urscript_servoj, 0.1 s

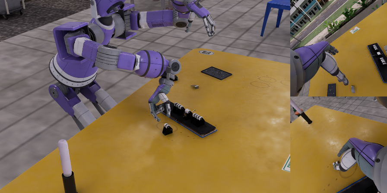R joints 132 28 -113 90 77 -103 -130, 582 -237 74, 62 -41 -67, -77 -49 -41, 17, tips 15 24 124, 15 70 126, 7 43 74, -10 40 66. L joints 127 26 -46 94 57 -115 49, 572 108 341, 0 0 -100, -100 0 0, 96, tips 15 12 123, 21 -106 124, 4 -106 125, -13 -107 122. Torso joints 297. Base. Camera 1266 -1398 905, -49 73 -48, 84 54 -3
servoj([2.3096, 0.4890, -1.9723, 1.5661, 1.3408, -1.8052, -2.2607]) # right
rq_move(209) # right
set_thumb([0.015, 0.024, 0.124]) # right
set_index([0.015, 0.070, 0.126]) # right
set_middle([0.007, 0.043, 0.074]) # right
set_ring([-0.010, 0.040, 0.066]) # right
servoj([2.2088, 0.4466, -0.8060, 1.6482, 1.0019, -2.0118, 0.8548]) # left
rq_move(0) # left
set_thumb([0.015, 0.012, 0.123]) # left
set_index([0.021, -0.106, 0.124]) # left
set_middle([0.004, -0.106, 0.125]) # left
set_ring([-0.013, -0.107, 0.122]) # left
set_torso([0.297])
set_base([0.000, 0.000, 0.0000])

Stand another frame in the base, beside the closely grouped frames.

servoj([2.2886, 0.4811, -1.9100, 1.4207, 1.4572, -1.7953, -2.1712]) # right
rq_move(210) # right
set_thumb([0.015, 0.025, 0.124]) # right
set_index([0.015, 0.069, 0.126]) # right
servoj([2.2064, 0.4470, -0.8064, 1.6494, 1.0015, -2.0104, 0.8553]) # left
set_torso([0.298])
